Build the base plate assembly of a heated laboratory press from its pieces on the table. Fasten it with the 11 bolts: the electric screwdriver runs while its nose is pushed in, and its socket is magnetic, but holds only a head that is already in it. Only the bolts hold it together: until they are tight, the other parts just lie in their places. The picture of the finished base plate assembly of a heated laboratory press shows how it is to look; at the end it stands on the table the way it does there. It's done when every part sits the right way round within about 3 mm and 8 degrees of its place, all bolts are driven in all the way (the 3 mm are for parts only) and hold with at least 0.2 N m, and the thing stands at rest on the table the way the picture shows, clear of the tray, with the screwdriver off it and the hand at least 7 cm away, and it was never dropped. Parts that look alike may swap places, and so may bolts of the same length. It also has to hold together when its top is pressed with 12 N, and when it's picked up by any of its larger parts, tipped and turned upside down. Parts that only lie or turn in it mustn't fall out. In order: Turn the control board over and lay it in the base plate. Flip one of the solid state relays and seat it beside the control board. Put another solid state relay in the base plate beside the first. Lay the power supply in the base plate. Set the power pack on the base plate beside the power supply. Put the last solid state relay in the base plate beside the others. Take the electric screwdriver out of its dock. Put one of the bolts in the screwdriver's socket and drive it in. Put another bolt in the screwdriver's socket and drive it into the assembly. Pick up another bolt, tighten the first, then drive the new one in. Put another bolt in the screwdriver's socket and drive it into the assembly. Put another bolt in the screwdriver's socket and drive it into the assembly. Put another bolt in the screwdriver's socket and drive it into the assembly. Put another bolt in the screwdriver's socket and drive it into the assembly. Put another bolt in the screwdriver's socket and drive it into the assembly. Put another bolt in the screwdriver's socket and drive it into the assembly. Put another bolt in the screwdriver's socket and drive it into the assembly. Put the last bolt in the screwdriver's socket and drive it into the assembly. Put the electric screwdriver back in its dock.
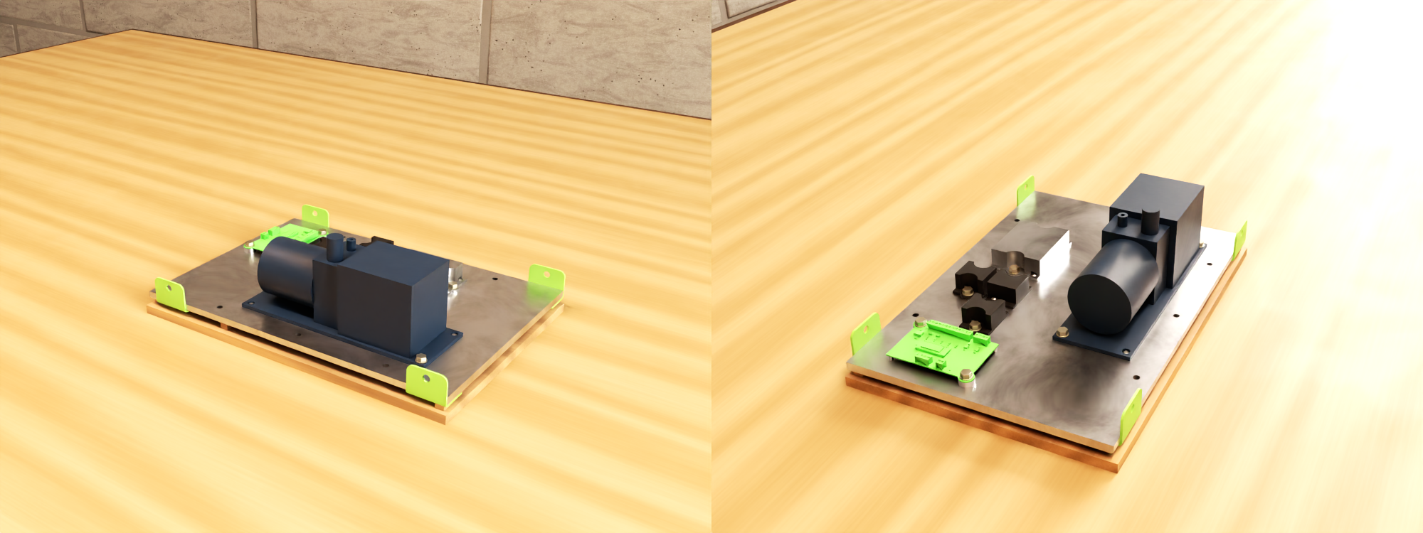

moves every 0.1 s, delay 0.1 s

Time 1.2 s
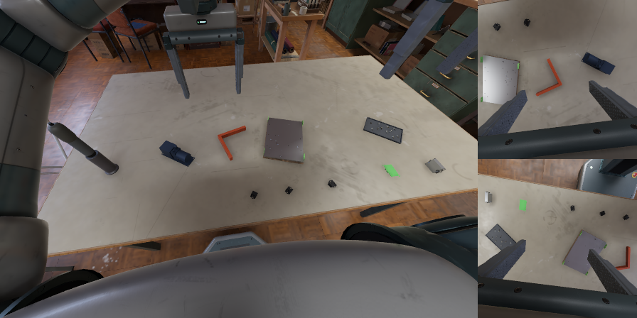C557 R596547334500600499401500485128e646491265 L483567345500600500401500486128e406529324 E492556

R499499499 L499499499
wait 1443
R499498498 L499498498
R499493498 L499494498
R499486498e499487502 L499487499e501488500
R499477499e500477502 L499478499e501479501
R499470499e500468503 L499470499e500470501
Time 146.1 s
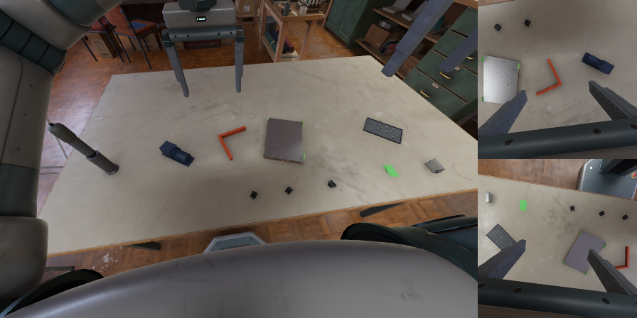C557 R596546333500600499401500486128e646491265 L483566345500600500401500486128e406528324 E492557

R499464498e501463503 L499464498e500466501
R499460498e501459503 L499460498e500462501
R499458499e502456503 L499458499e500459502
R499458499e503455504 L500458499e500459502
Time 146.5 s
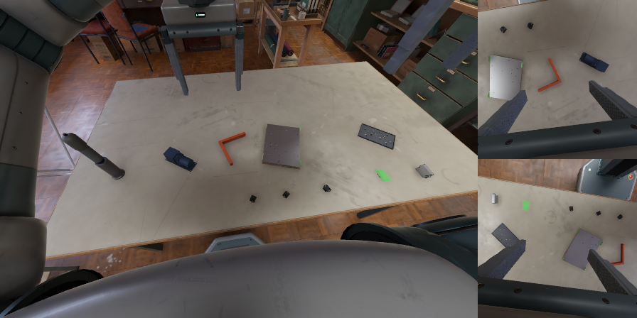C557 R596545335500600499401500485128e646493267 L483566345500600500401500485128e406529324 E492556

R499460499e505456505 L500460499e500461503
R499464499e506459506 L500464499e500465504
R499470498e508463506 L499471498e499472505
R499478498e508471506 L499479498e499480505
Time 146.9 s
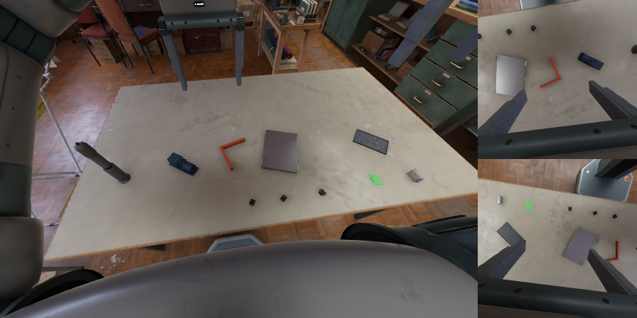C557 R596539336500600499401500484128e645487267 L483559346500600500401500484128e407522323 E492556

Re509480506 L499488498
L499494499
hold
hold
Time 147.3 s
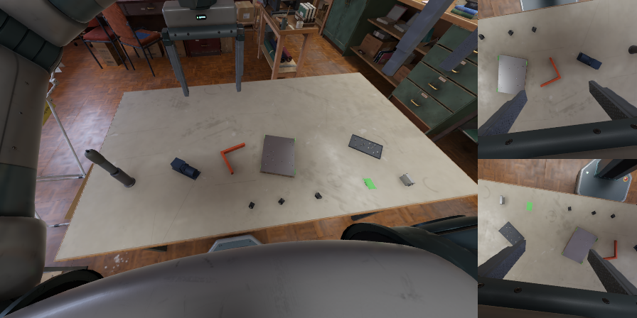C557 R599546336500600500401500486128e648491267 L486566348500600500401500486128e409527328 E492556

hold
hold
hold
hold
B499496500
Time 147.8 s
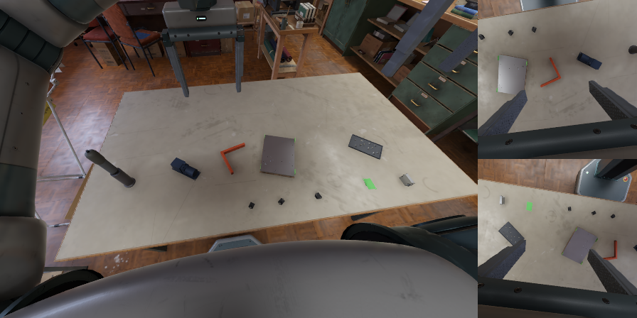C557 R598547336500600499401500486128e648492267 L486567348500600500401500486128e409528328 E492556

B497488500
B493477500
B490467500
B487457500
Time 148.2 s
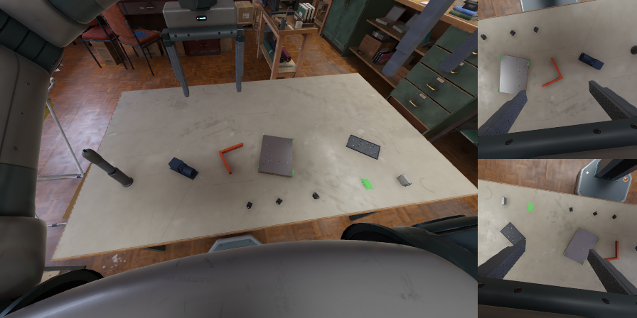C558 R596546334500600499401500486128e647492265 L484567345501600500401501486128e408528324 E492556

B485448500
B483442500
B481438500
B481436500
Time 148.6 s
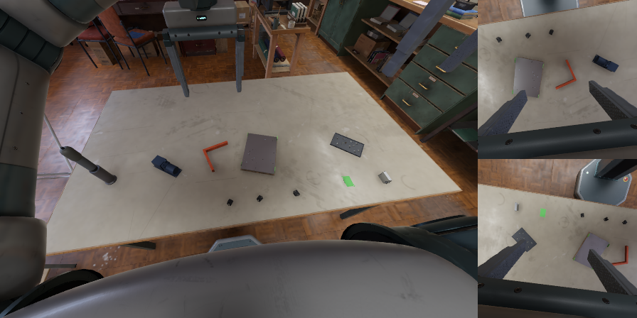C556 R598548336500600500401500485128e648493268 L485568347500600500401500485128e408529325 E492556

B481435501
B482437500
B482440500
B484446500
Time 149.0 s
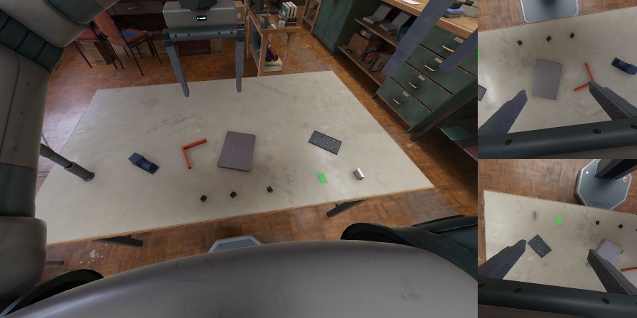C557 R599548337500600499401500485128e648493269 L486568348500600500401500485128e408529326 E492556

B486453500
B489462500
B492472500
R497498499 B495483500
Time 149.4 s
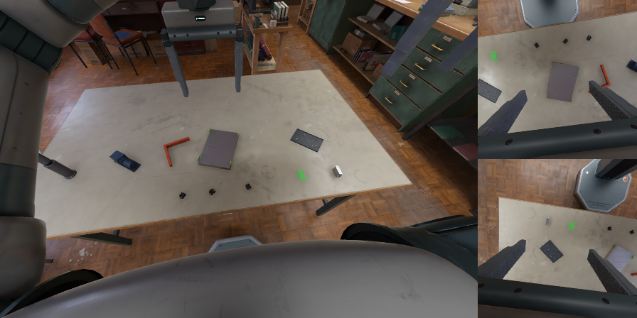C556 R600546335500600500401499485128e650491267 L488566346500600500401500485128e410528324 E492556

hold
hold
hold
hold
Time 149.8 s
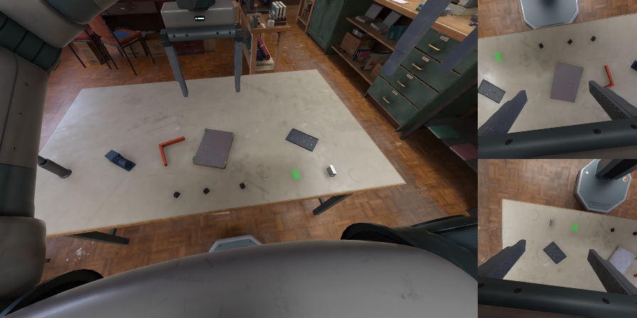C557 R593544337500600499401500486128e643488269 L481564348500600500401500486128e403525327 E492556

hold
hold
hold
hold
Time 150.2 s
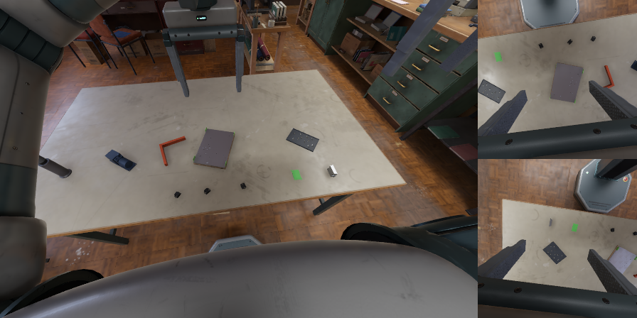C557 R595544337500600499401500486128e644489268 L482564348500600500401500486128e405525327 E492556

hold
hold
hold
hold
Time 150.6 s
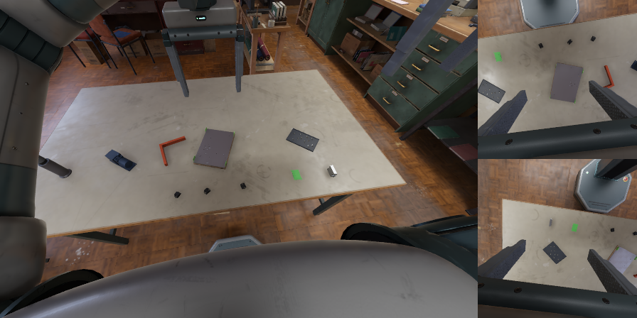C557 R594543337500600499401500486128e644489268 L482564348500600500401500486128e405525327 E492556

hold
hold
hold
hold
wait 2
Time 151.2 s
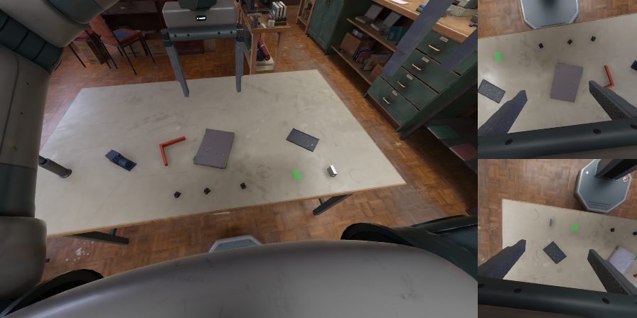C557 R595544337500600499401500486128e644489268 L482564348500600500401500486128e405525327 E492556

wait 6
E505500
E518500
E532500
E533500
hold
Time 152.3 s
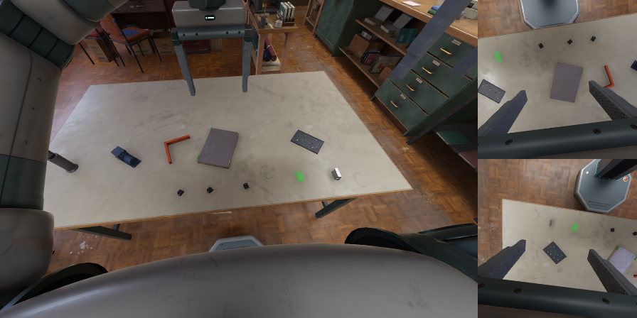C557 R594544330500600499401500488128e642489260 L481564344500600500401500488128e404525326 E495556

hold
hold
hold
hold
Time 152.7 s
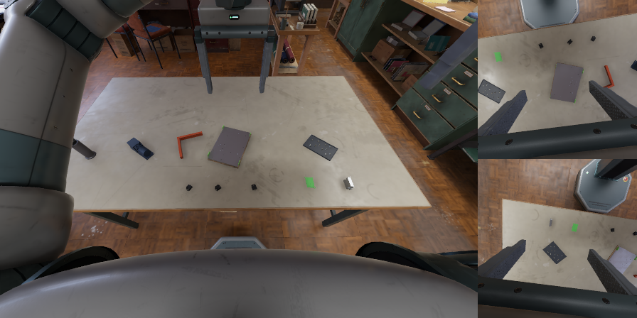C557 R603544320500600499400500498128e644489246 L493564345500600500400500498128e414525334 E499556

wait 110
R501500498500502500500
R504502497500504500500
R508505496500507500500
R512508494501509501500
R515511493501512501500e509513490
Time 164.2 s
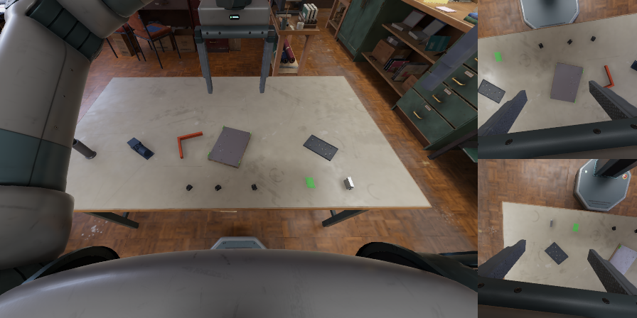C557 R605545319500600499400500503128e645490245 L493564345500600500400500498128e414525334 E499556

R518514491501515502500
R520517491500518502500
R521521490500520502500e513522487
R521525489499522502500
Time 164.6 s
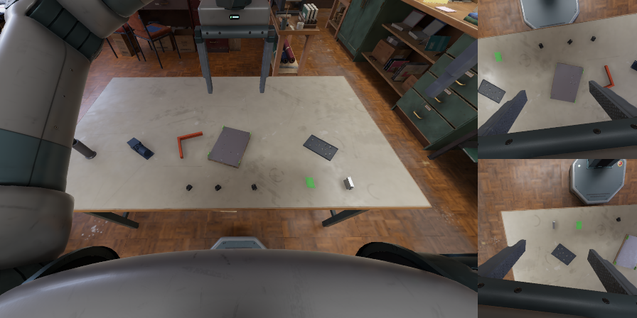C557 R612550317497600501402497521128e649496241 L493564345500600500400500498128e414525334 E499556

R521529489499523502500
R519533489498524503500e514533488
R517537490498525504500
R513540491497525504500
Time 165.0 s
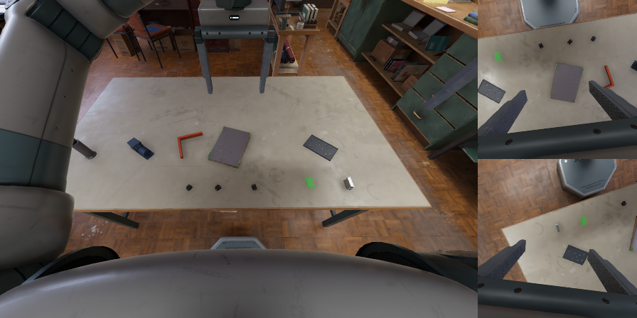C557 R619561314493600500412494547128e654507236 L493564345500600500400500498128e414525334 E499556

R508543493497525504500e514541496
R503545495496525504500e513543501
R497547498496525504500e512547505
R492549500495524504500e509549510
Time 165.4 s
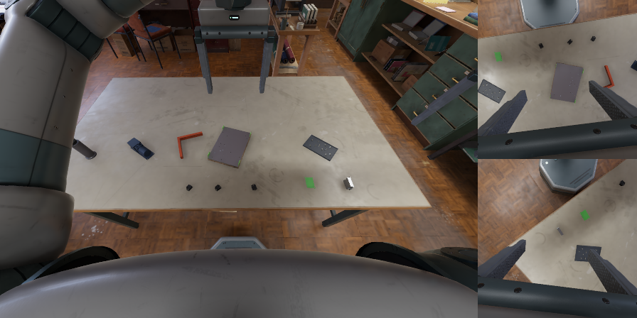C557 R622576312488599499430492571128e659521233 L493564345500600500400500498128e414525334 E499556

R486549503495523503500e507550515
R480547506495521502500
R474544509495520502500
R470542511495518501500e501548531
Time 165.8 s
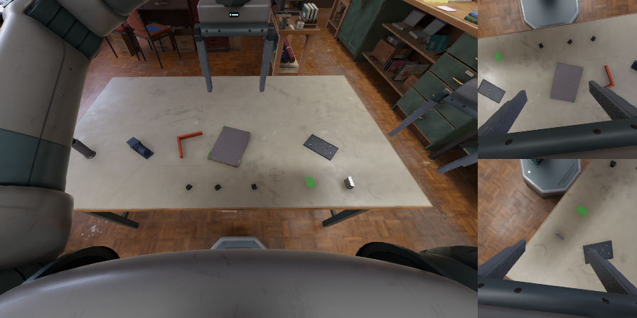C557 R619590313484599497449494586128e661535237 L493563345500600500400500498128e414525334 E499556

R467539512495517501500e498545534
R464535514496516499500e496538537 Le501500501
R462532515496515498500e493533539
R459528516497514497500e491529544
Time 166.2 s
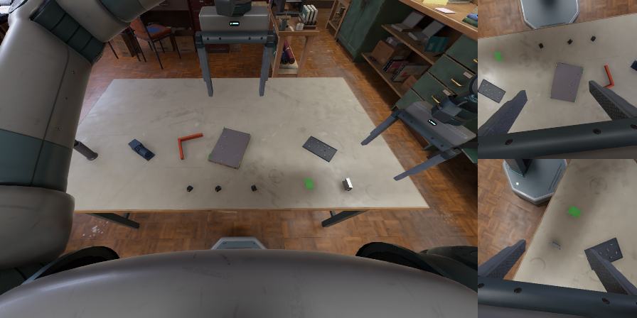C556 R614610324482598495470500595128e666554253 L499568353500600500400500499128e419528342 E499556

R456522518498514496500e489522548
R458521516499512495500e488517546
R462516515499510495500e487512543
R465513513500509495500e486508540
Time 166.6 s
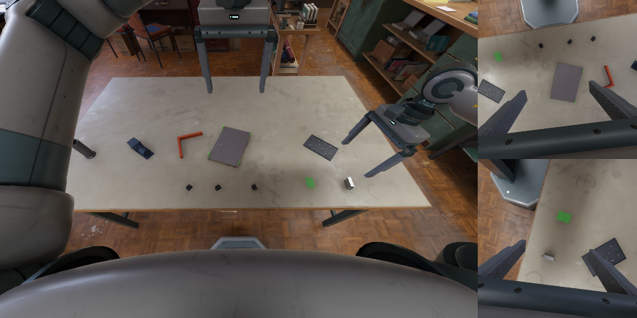C557 R594614324486599494484504599128e658558261 L493564345500600500400500498128e414525334 E499556

R468510511501508495500e486504538
R471508510501507495500e486502535
R475506509502507495500e487500532
R478503509502506495500e487497529
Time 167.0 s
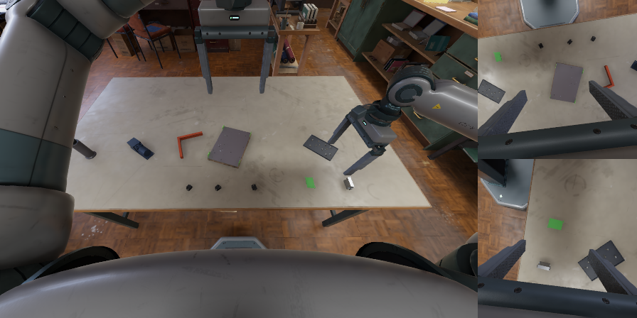C557 R584618328492600495494504600128e653561274 L493564345500600500400500498128e414525334 E499557

R481503507502505495500
R484501506502504496500e489495523
R486501504502504497500
R490500504502503497500
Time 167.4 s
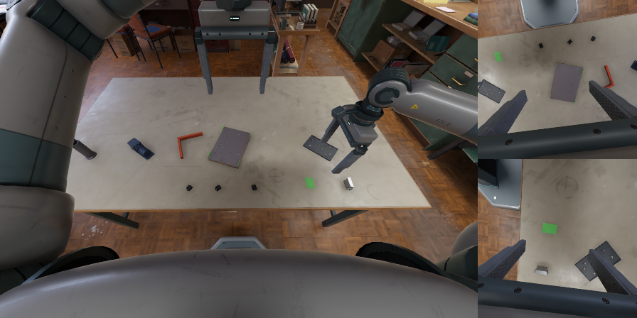C556 R588623335497600498501502600128e660563287 L504567350500600500400500499128e425528340 E499556

R492499503e494496511
R495500501501501498500
hold
hold
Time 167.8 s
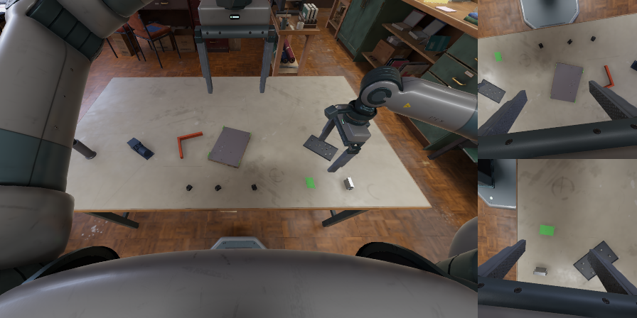C557 R586623336500600499503501600128e658561291 L504567350500600500400500499128e425528340 E499556

hold
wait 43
R499500499500500500493
R499506496
R499516493500500500476
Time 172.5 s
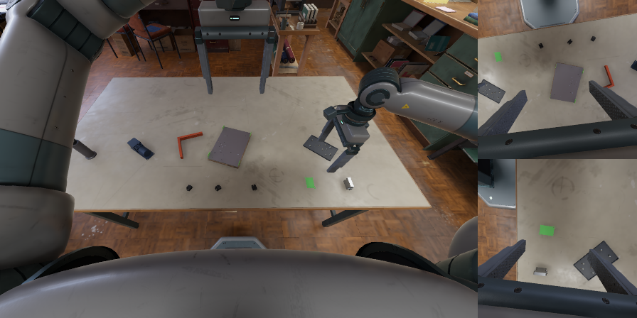C556 R586623336500600500503500600128e658561292 L504567350500600500400500499128e425528340 E499556

R498529490
R497539487500500500480
R496548485
R496552483501500500485
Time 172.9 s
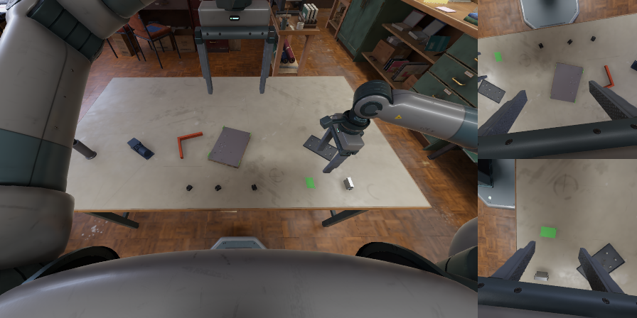C557 R575629329500600499503501600084e648562286 L493564345500600500400500498128e414526334 E499556

R496553484
R497550486501500500495
R499543490
R500536493e499512497
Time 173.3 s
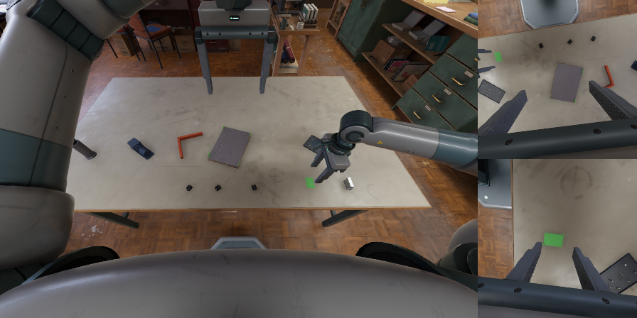C556 R585649329500600500503500600064e658573287 L504567350500600500400500499128e425528340 E499556

R500527496
R499518497
R499509498
R499503499
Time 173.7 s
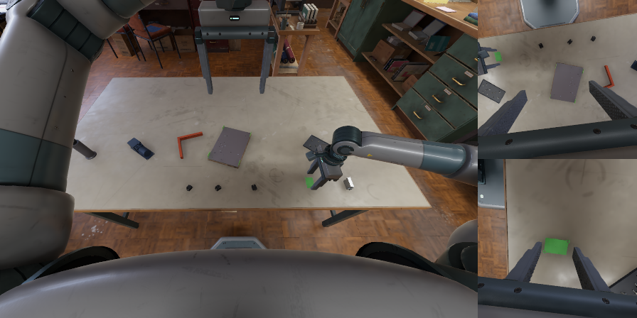C556 R585660327500600500503500600064e657576287 L504567350500600500400500499128e425528340 E499556

hold
hold
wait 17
R499501498
R499503498
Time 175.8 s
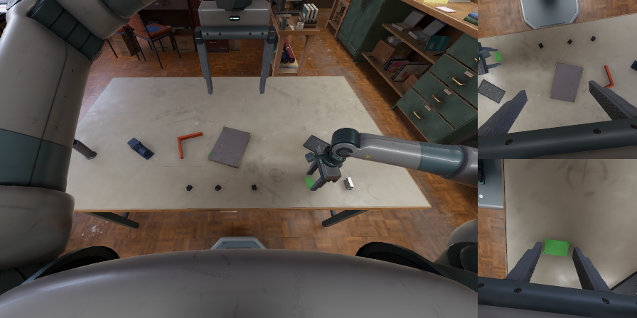C557 R574658322500600500503500600064e647574282 L493564345500600500400500498128e414526334 E499556

R499504498
R498504498
R498504498
R498504498
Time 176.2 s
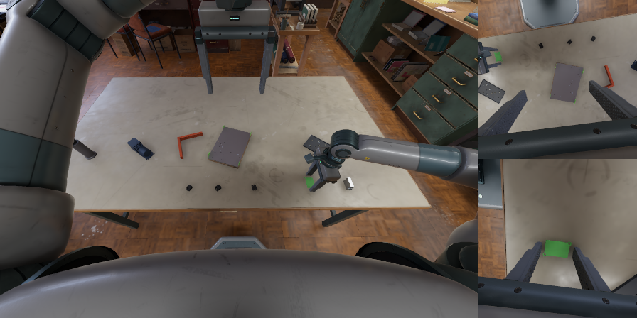C557 R574660322500600500503500600064e647575282 L493564345500600500400500498128e414526334 E499556

R499504498
R499504499
R499503499
R499499499
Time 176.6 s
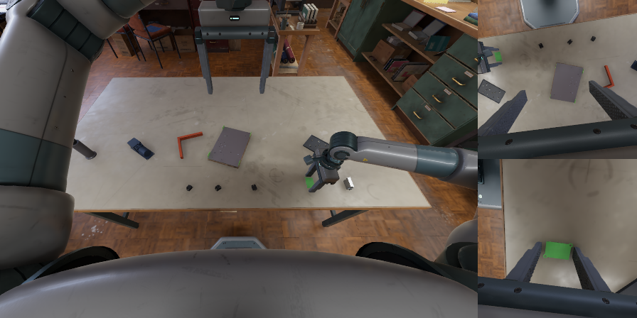C557 R574661321500600500503500600064e647576282 L493564345500600500400500498128e414526334 E499556

hold
hold
hold
hold
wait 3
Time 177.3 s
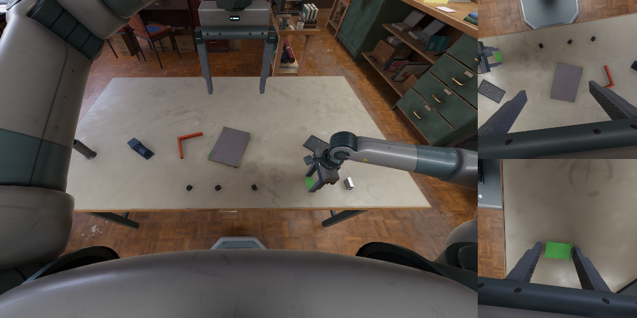C557 R574661321500600500503500600064e647576282 L493564345500600500400500498128e414526334 E499556

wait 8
R499499500
R499498500
R500498500500500500497
R500498500500500500496
R500498500500500500497
hold
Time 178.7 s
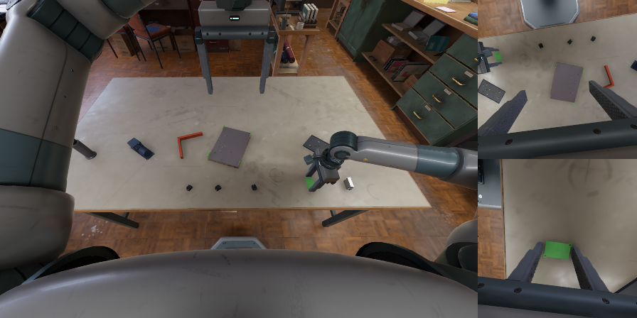C556 R585664326500600500503500600058e657578286 L504567350500600500400500499128e425528340 E499556

R499499499500500500497
R499499499
R499499499500500500497
hold
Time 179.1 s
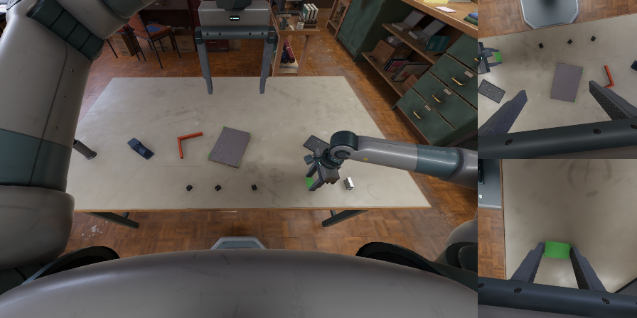C557 R574661322500600500503500600052e647575282 L493564345500600500400500498128e414526334 E499556

R499499499500500500497
hold
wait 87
R499496499 L499500499500499499500
R499489499 L499502499499497498500e495501499
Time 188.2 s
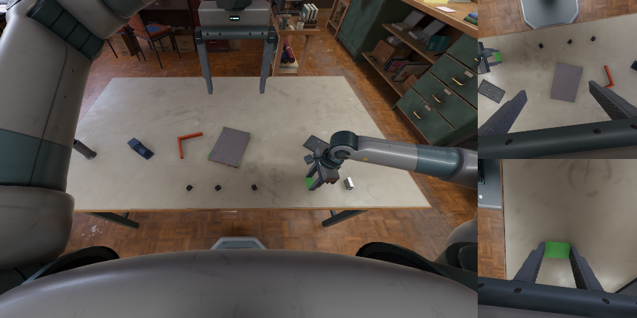C557 R574661322499600500503500600050e647575282 L493564345500600500400500498128e414526334 E499556

R498478500501500501500 L498505500498494495493e488500497
R495467501501499503500 L498509501497490492500e479499495
R490460503502497506500 L498512502495487489495e473503494
R480460508504494510500 L498514503494485487500
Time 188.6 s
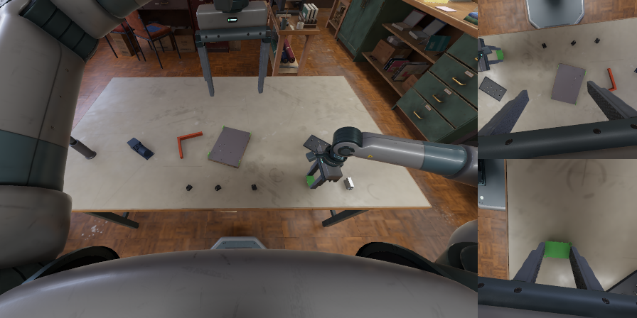C557 R584658327498600500503500600050e658575286 L504569351504600498400504493121e421528339 E499556

R472464512506491515500 L498516503493484486495
R468471513508490517500 L499516504492483486500
R466477513509489519500 L500516504491483486494
R466481513510489519500 L499515504490483487500
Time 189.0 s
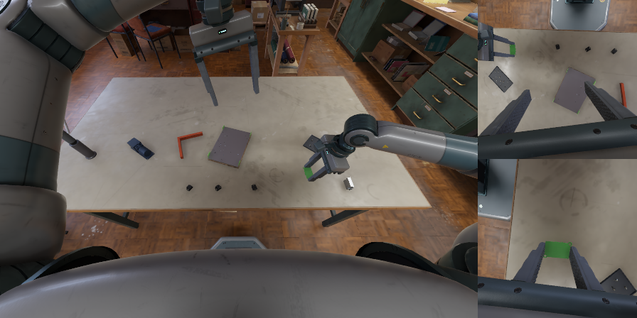C557 R566643325484598505495494600050e650568279 L493571347520598493405518473111e401531331 E499556

R466483513510489519500 L499515504489483487495
R466483514511490519500 L499515504489484487500
R466483513511490518500 L499515504488484487495
R467482513512491518500 L498514504488484488500
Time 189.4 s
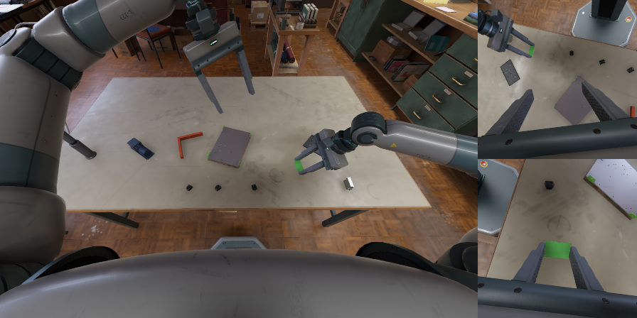C557 R556638329464593512486482597050e652568276 L493576349535593488415526455100e392541329 E499556

R467481513513491518500 L498513503487484488494
R468482513513492518500 L498513503486485488500
R469482514514492518500 L497514504486486488495
R469482514514492518500e499506499 L497514504485486489500
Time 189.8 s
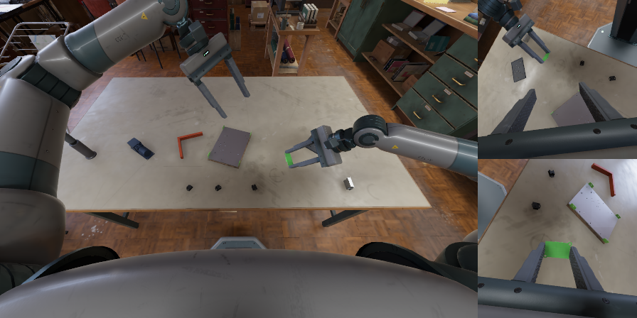C556 R555634340442579520481463591050e663572278 L504584355552583482430529434089e396554332 E499556

R469481514515492517500 L497513504484487489495
R468481514515493517500 L497513504484487489500
R468481513515494517500 L497514504483488489494
R469481513516494517500 L497514504483488489500
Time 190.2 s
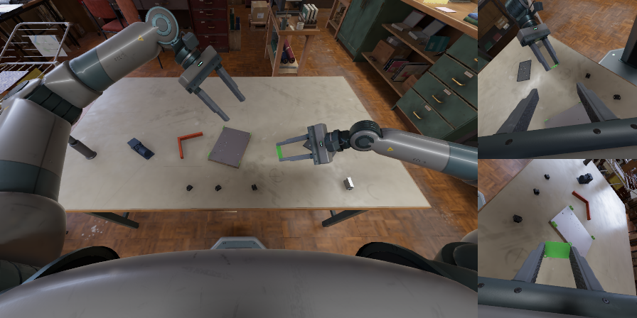C557 R534626340426562525482445582050e652572273 L492587352566572477446524419079e380561322 E499556

R470481512516495517500 L498513504482489490495e491526489
R471480513517496517500 L497513504482489490500
R471480513517496517500 L498513504482490490495
R470480512517497516500 L497513505481491490500
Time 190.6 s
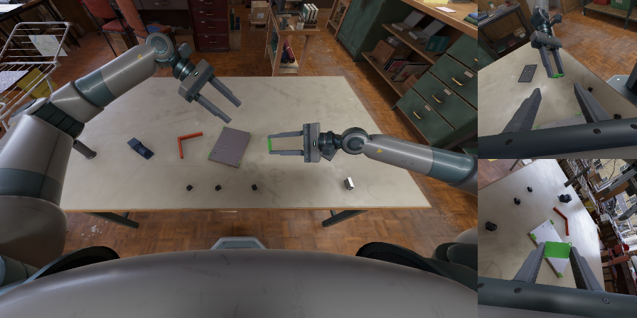C557 R524620344414541529489429569050e649579275 L491591354577558473459512409068e376570318 E499556

R471481512517497516500 L497512505481491490497
R471481512517498516500 L497512504480492490500
R472481513518499516500 L498512503480493491495
R472480512518500516500 L499512503479494491500
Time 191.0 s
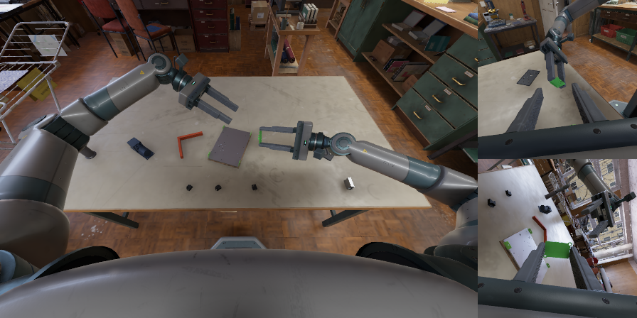C556 R525616354407518531502416554050e653597279 L501598361586542470469495405060e386582320 E499556

R474480511517500516500 L501512503480495491494
R477482510516501515500 L504512501481495492500
R481485509514501513500 L507510500484496493500
R485488506510502510500 L510508498489497495500
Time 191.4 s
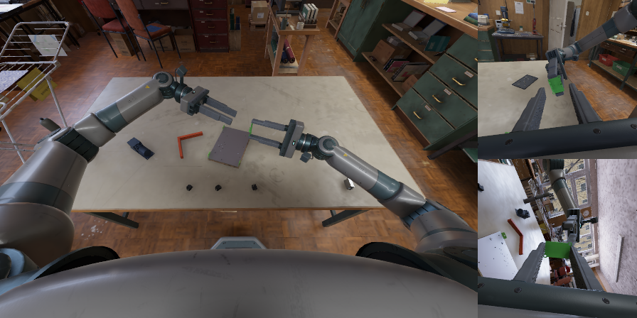C557 R505607353405495532517409537050e628618270 L491600357591526468474475407049e377588311 E499556

R490491504507501507497 L511505497493499497500
R495494502504501504496 L508503497
R498497500502500502508 L505500498499500499503
hold
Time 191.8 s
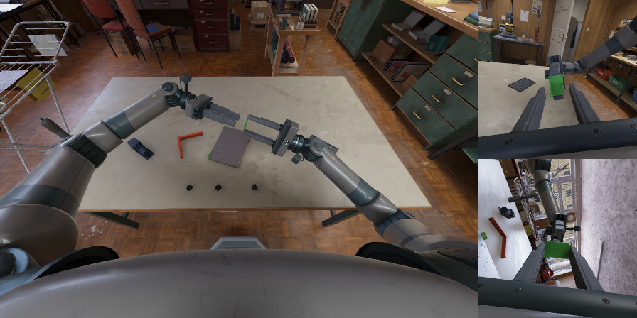C557 R501604355407482532527408527050e617629268 L494602357593518468475466409049e380593311 E499556

L500499499500500500495
hold
hold
hold
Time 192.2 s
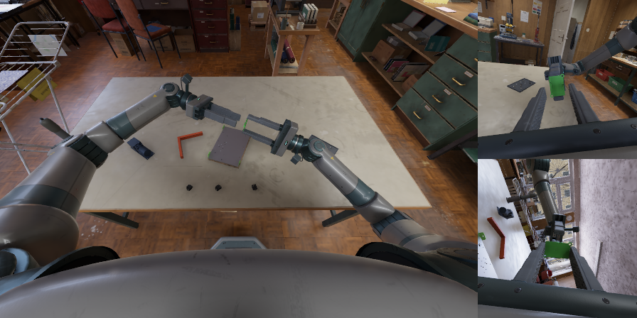C557 R501604355407482532527408527050e616629268 L494602357593517468475466409047e380593311 E499556

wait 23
L505500497501500499500
L513502495503500499500
L518503493503500499500
L519503493
